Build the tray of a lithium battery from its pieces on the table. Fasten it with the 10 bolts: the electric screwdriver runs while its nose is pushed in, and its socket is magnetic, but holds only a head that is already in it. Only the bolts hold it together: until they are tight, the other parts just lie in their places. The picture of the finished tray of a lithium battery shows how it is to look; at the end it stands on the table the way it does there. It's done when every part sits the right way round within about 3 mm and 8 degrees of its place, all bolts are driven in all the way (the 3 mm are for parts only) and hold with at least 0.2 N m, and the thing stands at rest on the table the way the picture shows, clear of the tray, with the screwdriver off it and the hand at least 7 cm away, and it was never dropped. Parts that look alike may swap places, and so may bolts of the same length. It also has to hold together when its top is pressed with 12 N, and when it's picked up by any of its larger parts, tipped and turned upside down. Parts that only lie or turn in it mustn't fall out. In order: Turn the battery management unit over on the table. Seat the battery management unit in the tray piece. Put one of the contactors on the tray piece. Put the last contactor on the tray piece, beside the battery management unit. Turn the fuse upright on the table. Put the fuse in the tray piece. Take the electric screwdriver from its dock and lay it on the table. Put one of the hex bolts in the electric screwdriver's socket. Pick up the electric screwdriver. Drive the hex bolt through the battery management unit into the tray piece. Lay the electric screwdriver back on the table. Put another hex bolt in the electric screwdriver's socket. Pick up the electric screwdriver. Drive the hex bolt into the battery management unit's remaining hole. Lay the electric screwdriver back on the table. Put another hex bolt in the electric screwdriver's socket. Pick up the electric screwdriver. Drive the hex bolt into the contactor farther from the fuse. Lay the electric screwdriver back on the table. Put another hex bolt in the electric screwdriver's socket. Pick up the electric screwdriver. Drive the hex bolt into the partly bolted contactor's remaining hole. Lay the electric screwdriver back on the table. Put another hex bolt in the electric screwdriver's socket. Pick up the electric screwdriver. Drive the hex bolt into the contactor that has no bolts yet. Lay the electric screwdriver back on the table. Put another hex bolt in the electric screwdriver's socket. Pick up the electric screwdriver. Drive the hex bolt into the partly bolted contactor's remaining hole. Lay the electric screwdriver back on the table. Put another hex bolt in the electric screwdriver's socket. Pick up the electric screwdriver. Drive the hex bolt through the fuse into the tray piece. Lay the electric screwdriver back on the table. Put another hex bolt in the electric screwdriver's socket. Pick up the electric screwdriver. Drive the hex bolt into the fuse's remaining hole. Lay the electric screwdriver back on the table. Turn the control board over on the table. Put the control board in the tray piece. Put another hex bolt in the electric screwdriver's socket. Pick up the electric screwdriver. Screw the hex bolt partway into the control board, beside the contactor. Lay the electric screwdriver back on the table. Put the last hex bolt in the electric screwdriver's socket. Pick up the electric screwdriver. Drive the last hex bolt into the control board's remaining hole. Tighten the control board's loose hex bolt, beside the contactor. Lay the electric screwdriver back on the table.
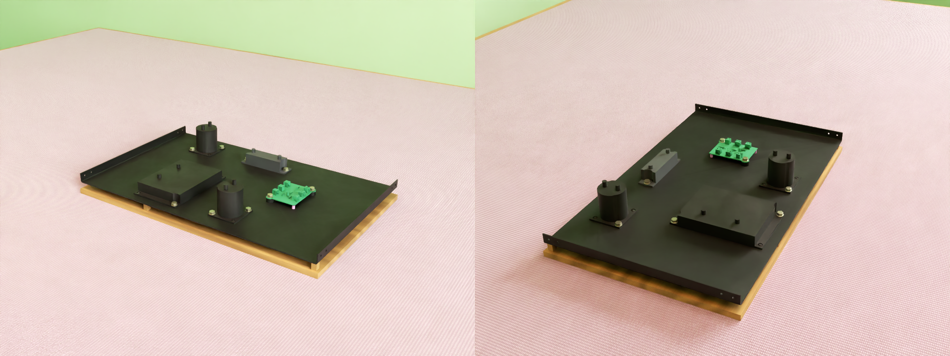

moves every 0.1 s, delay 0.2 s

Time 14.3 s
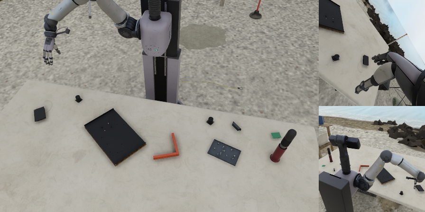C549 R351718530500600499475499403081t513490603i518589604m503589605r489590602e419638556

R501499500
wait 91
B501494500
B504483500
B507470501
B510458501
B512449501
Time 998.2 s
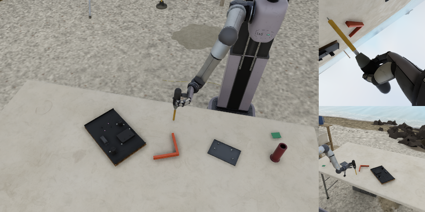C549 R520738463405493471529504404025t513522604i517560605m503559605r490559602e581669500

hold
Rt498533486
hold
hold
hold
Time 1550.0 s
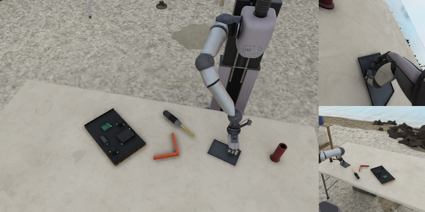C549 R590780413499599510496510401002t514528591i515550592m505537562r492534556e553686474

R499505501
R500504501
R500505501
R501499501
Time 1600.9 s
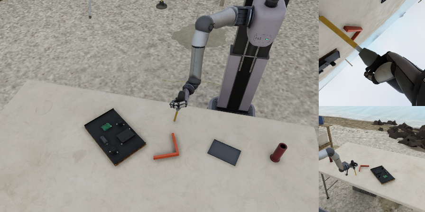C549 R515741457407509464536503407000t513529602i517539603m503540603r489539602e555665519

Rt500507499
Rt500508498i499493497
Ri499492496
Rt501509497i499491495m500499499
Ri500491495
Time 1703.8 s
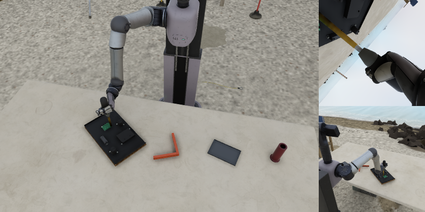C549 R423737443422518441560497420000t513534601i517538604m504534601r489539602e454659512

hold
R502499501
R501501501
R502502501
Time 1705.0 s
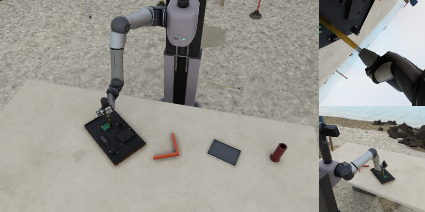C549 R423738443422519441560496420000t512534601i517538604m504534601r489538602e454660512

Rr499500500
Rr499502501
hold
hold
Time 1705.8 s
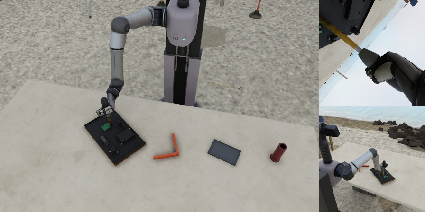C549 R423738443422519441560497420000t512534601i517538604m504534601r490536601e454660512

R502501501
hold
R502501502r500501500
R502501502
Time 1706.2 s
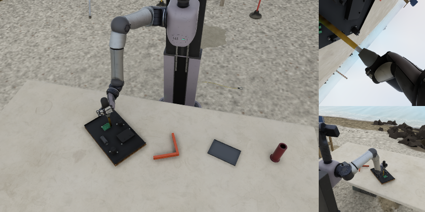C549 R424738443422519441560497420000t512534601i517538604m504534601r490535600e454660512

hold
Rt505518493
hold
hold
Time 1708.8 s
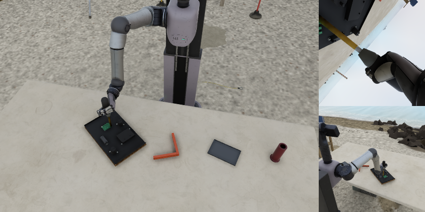C549 R424739443422519440560496420000t512534601i517538604m504534601r490536600e454660512

R501503501
hold
hold
hold
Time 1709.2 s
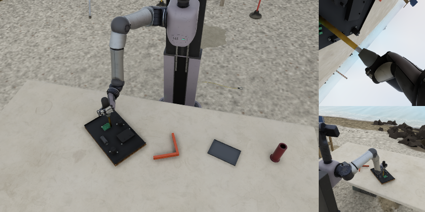C549 R424739443422519440560496420000t512534601i517538604m504534601r490536600e454660512

hold
hold
R501503501
hold
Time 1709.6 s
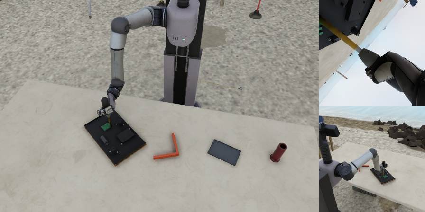C549 R424739443422519440560496420000t512534601i517538604m504534601r490536600e454660512

hold
hold
hold
R501503501
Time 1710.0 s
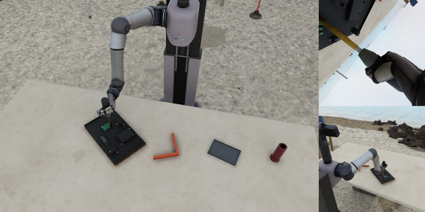C549 R424739443422519440560496420000t512534601i517538604m504534601r490536600e454660511

hold
hold
hold
hold
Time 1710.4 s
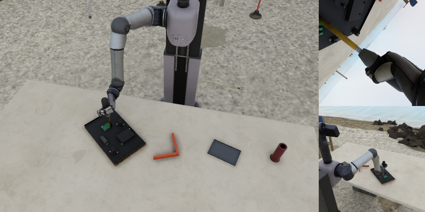C549 R424739443422519440560496420000t512534601i517538603m504533601r490536600e454660511

hold
hold
Re534504479
hold
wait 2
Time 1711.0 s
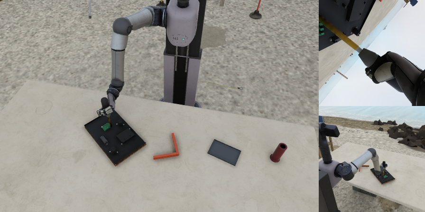C549 R424739443422519440560496420000t513534601i517538603m504533601r490536600e461661507

Ri497474482
Rr500499500
hold
Ri497474482
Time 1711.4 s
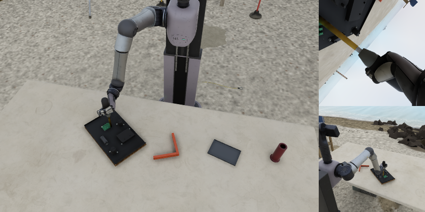C549 R424739443422519440560496420000t513534601i517538604m504533601r490535600e463661506

hold
Rr500499500
hold
hold
Rr501498499
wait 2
Rr500501500
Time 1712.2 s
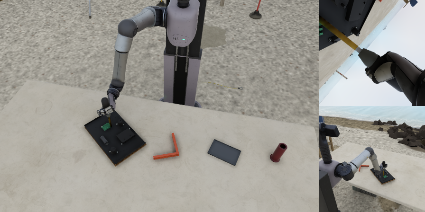C549 R424739443422519440560496420000t513534601i517538604m504533601r491533599e463661506

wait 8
Rr500499499
hold
hold
hold
Rr500501500
hold
hold
Rr499502501
hold
hold
Rr500500501
hold
hold
Rr500499500
Rr500498499
hold
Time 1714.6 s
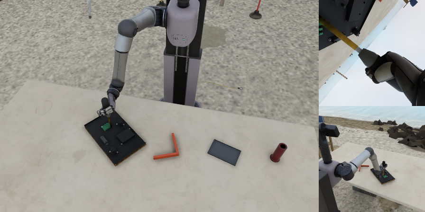C549 R424739443422519440560496420000t513534601i517538604m504533601r490534599e463661506

hold
hold
hold
Rr501499500
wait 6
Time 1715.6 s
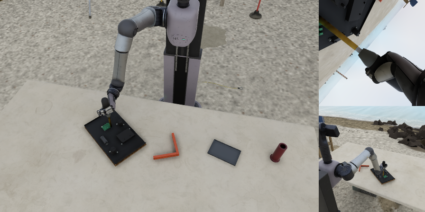C549 R424739443422519440560496420000t513534601i517538604m504533601r491534599e463661506

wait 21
Rr500499499
hold
Ri497475483
hold
Rr500501500
hold
hold
hold
hold
hold
hold
R501501501
R501498501
R501494500
R501492500
R502490501
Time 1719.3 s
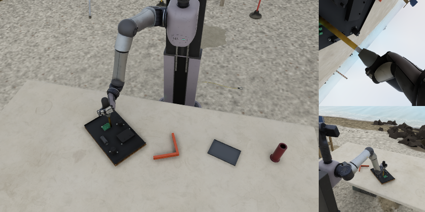C549 R424738443422519440560497420000t513534601i517538604m504533601r491534599e463660507

R502487501
R503486501
R502488501
R501491500
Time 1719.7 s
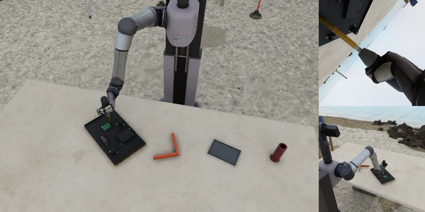C549 R424735443422518440560497420000t513534601i517538604m504533601r491534599e463657507

hold
hold
hold
hold
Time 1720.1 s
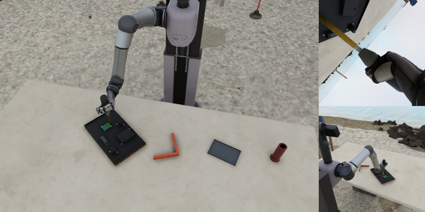C549 R424734443422518440560497420000t513534601i517538604m504533601r491535599e464656508

hold
hold
hold
hold
hold
hold
hold
Rr500501500
hold
Rr500501501
Rr500502501
hold
hold
hold
hold
hold
hold
hold
hold
Rt504518493
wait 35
R502496501
R503485501
R503474502
R503466501
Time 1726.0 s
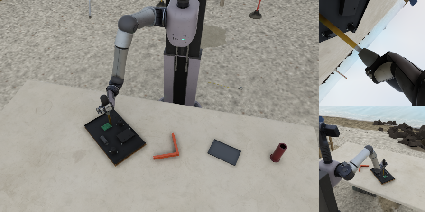C549 R424733443422518440560497420000t513534601i517538604m504533601r491537600e464655508

R502466501
R501475500
hold
hold
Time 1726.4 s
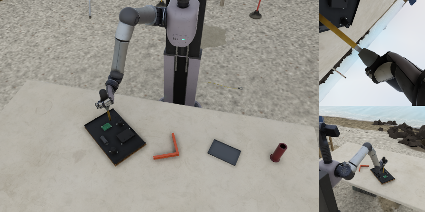C549 R425722443422518440560497420000t513534601i517538604m504533601r491537600e466646511

hold
R502498501
hold
hold
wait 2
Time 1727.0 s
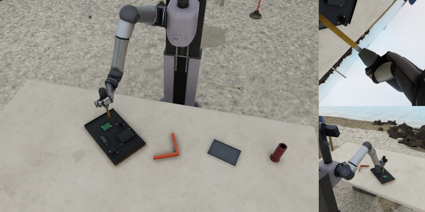C549 R424722443422518440560496420000t513534601i517538604m504533601r491537600e466645511

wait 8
R501494501t503518493
R501487502
R500483502
hold
R501493501
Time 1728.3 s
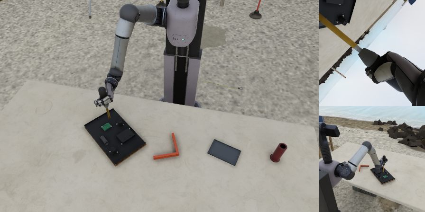C549 R424719443422518440560496420000t513534601i517538604m504533601r491537600e467643512

hold
hold
hold
hold
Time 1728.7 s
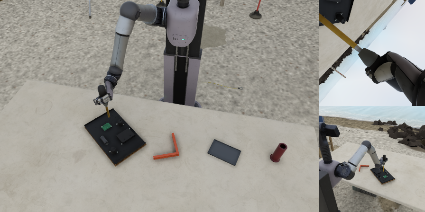C549 R424718443422518440560497420000t513534601i517538604m504533601r491537600e467642513

B500502500
B499511500
B499526500
B498539500
B498544500
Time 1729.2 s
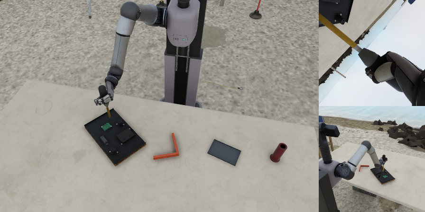C549 R428718443422519440560496420000t513534601i517538604m504533601r491537600e473642512

B498538500
B498523500
hold
hold
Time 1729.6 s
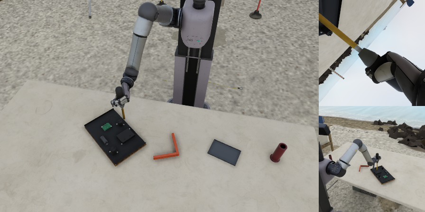C549 R447717439422518440560497420000t513534601i517538604m504533601r491537600e488642509

hold
hold
hold
hold
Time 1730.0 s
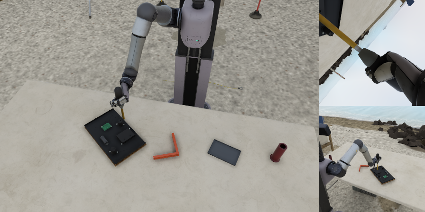C549 R444718440422519440560496420000t513534601i517538604m504533601r491537600e487642509

hold
hold
hold
hold
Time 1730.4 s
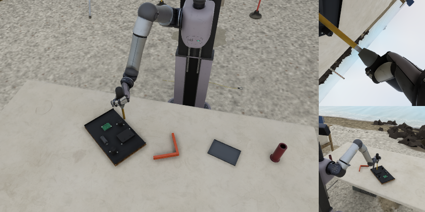C549 R444718440422518440560496420000t513534601i517538604m504533601r491537600e488642509

hold
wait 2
R502498501
R514497504503505495500
R532495509507513489500
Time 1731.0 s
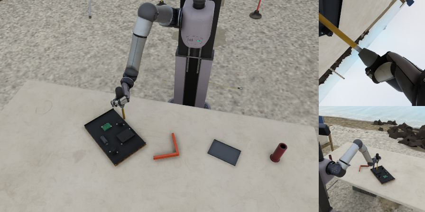C549 R445718440422518440560496420000t513534601i517538604m504533601r491537600e488642509

R548494513511519483500t504518493i497474482
R558495515512521480500
R561497516511522479500
R560499517509522478500e553479513
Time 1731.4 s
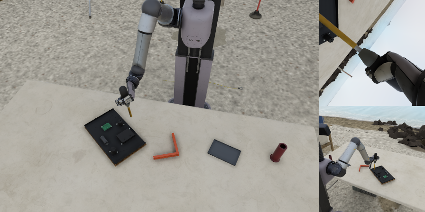C549 R455717443417533455547496412000t513534601i517538604m504533601r491537600e499634512

R559500518508522477500e542482515
R559501518506522476500e526484516
R557502517505523476500e508487514
R555505517503523475500e502491510
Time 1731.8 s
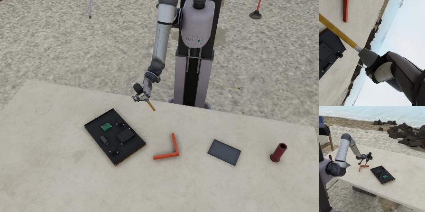C549 R475718449421558480522497402000t513534601i517538604m504533601r491537600e514627516

R550511514502524474500
R545519511500524473500
R538527509497526472500
R532534510495527472500
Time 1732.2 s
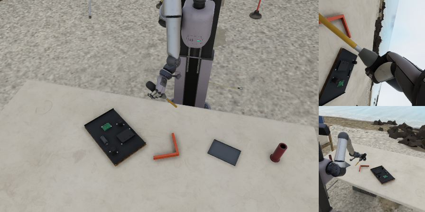C549 R493722455439579502493497400000t513534601i517538604m504533601r491537600e515625518

R527539510492528472500
R526543511490528473500
R527545511488527474500e489527478
R529546511486526475500
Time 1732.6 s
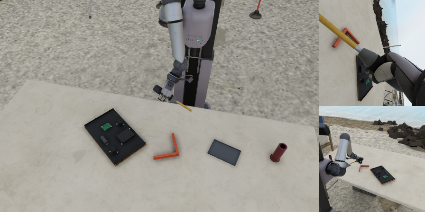C549 R505735459470595511461498408000t513534601i517538604m504533601r491537600e512631512

R527545510486523479500
R522545508488520483500
R516542505491514488500
R510539503494509493500
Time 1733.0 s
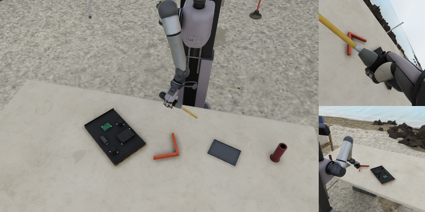C549 R515752462499600500435499424000t513534601i517538604m504533601r491537600e509643503

R506537502
R504537501
R503529501
R502516501
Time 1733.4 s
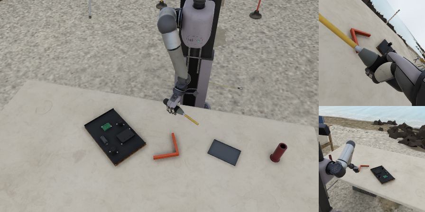C549 R519767463507600493427500431000t513534601i517538604m504533601r491537600e510656497

R501504501499500500500
R500499501
hold
hold
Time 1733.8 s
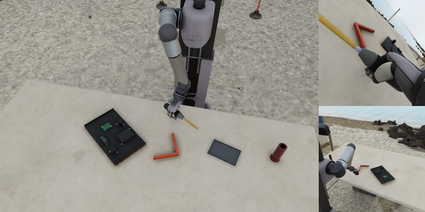C549 R519773462507600493427500431000t513534601i517538604m504533601r491537600e510660496

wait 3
R500499501
R500501501
R500504502
R500505502
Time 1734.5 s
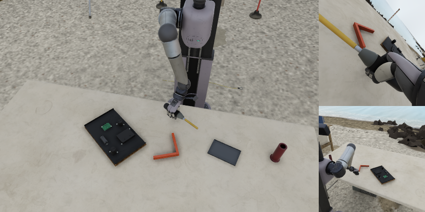C549 R519773463507600493427500431000t513534601i517538604m504533601r491537600e510661496

R500505501
R500504501
R500504501
R500505501
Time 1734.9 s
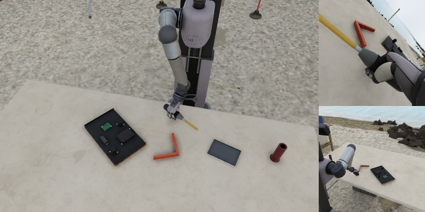C549 R519776463507600493427500431000t513534601i517538604m504533601r491537600e510663496

R500506501
R500506501
R500505501
R501505501
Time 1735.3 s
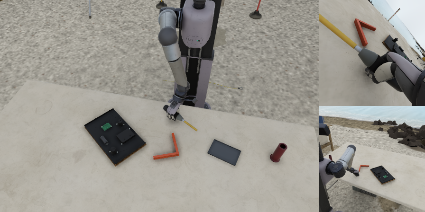C549 R519778463507600493427500431000t513534601i517538604m504533601r491537600e510665495

R501505501
R501505501
R501498501
hold
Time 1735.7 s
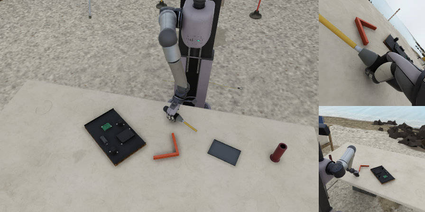C549 R519779463506599492427499431000t512534601i517537603m504533601r491537600e510667495

hold
hold
hold
hold
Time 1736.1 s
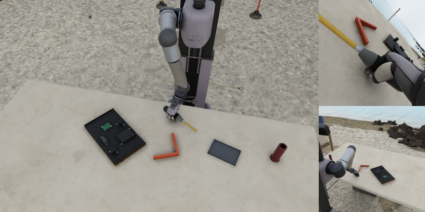C549 R519779463507600493427500431000t512534601i517538603m504533601r491537600e510666495

hold
R500499501t502510496i498485491m500499499
Rt500501500i500499500m500499500
Rt500499500i500501500m500501500r500501500
Rt500498500i500503500m500503500r500503500
R500500500t499497500i500503499m499505500r500505500
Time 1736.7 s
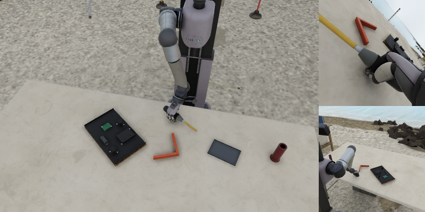C549 R519779463507600493427500431000t513532601i518539604m504533601r491537600e510666495

hold
Rt499496501i500503500
hold
Rt500495502i500511502m499511502r500505501
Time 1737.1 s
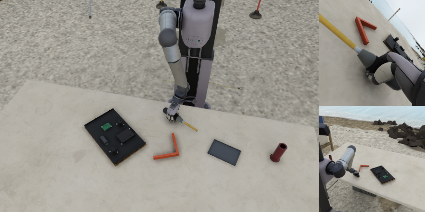C549 R519779463507600493427500431000t512528601i518542603m503538601r491541600e510666495

Rt500492503i500513503m499511503r499510502
Rt500490503i500515502m499511503
Rt501491502i500511501m500508502r499506501
Rt501491502i500510501m500508502r499506501
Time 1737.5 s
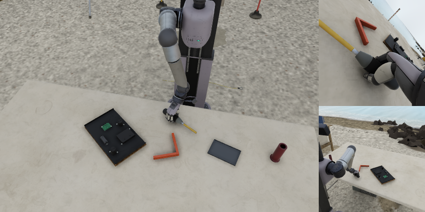C549 R519779463507599492427500431013t512523603i518551605m502547603r490548601e510666495

Rt501491501i500502501m501507502
Rt501490500i500498500m501508501r500505500
Ri500496500m501508502r500502500
Rt501493499i500499499m501510501r500503500
